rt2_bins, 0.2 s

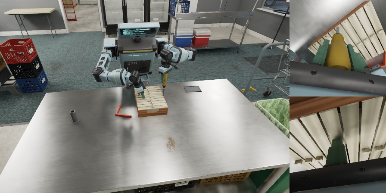R 526 5 852, 1 34 -94, -100 0 -1, 0. L 524 170 999, 0 0 -100, 65 -76 0, 37. Base. Camera 1625 -145 1681, -79 11 -60, 14 99 0

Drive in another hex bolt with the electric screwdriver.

0 128 128 128 128 128 128 255 128 128 128 128 128 128 192 128 128 128
